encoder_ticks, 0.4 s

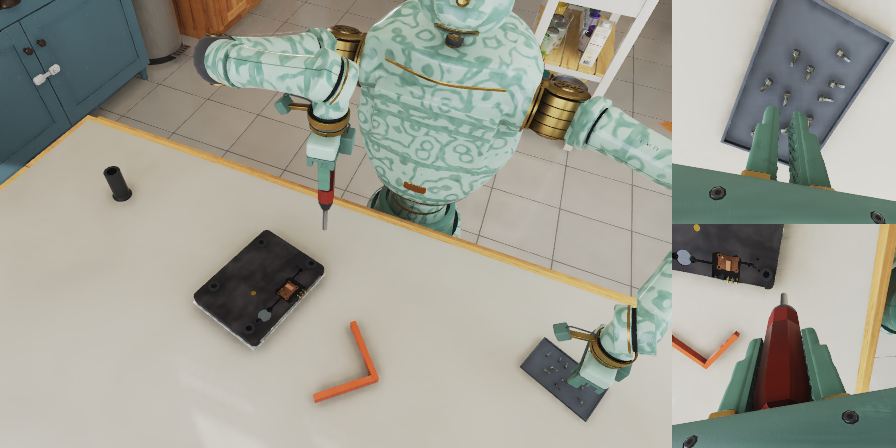R joints 120 34 -78 108 -119 133 109, 451 -130 1056, 0 0 -100, -98 -18 0, 30. L joints 119 66 -127 92 -106 79 -102, 511 438 800, 0 0 -100, -98 22 0, 10. Torso joints 218. Base. Camera 1017 98 1671, -59 -21 -78, -39 92 4
3416,2438,1159,3275,697,3564,3284,30,3405,2794,601,3095,839,2950,888,10,218,0,0,2048

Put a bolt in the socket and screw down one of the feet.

3416,2438,1159,3274,697,3564,3283,20,3359,2800,646,3093,818,2954,891,10,218,0,0,2048
